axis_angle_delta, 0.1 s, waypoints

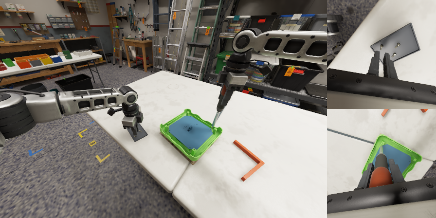R 479 -294 228, 0 0 -100, -97 26 0, 35. L 504 92 49, -1 0 -100, 97 -23 -1, 11. Base. Head -6 38. Camera 126 -9 477, 78 -8 -62, -10 -99 0

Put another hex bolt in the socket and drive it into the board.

right position: 0.0 0.0 0.1; rotation: -0.12 -0.35 0.93 0.9; gripper: 0.0
left position: 0.0 0.0 -0.2; rotation: -0.01 -0.34 -0.94 0.4
base: 0.0 0.0 0.0
head: -0.9 0.0
